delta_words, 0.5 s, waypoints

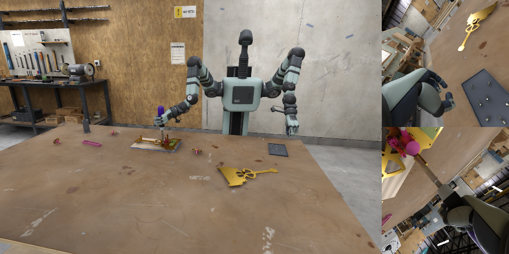R -218 364 1096, -98 16 7, -4 18 -98, 0, tips 30 55 85, 17 30 59, 5 30 59, -8 26 55. L 525 427 1028, 0 100 0, 5 0 100, 5, tips 14 -27 91, 15 -53 92, 6 -37 62, -8 -34 55. Base. Camera 526, 0 34 94, 100 0 0

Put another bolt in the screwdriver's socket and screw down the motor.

R right 1 down 3 away 1 tipaway 0t498506497i502507486m501507488r500510485 L right 0 open 1t500500500i500500500m500500500r500500500 B500500500
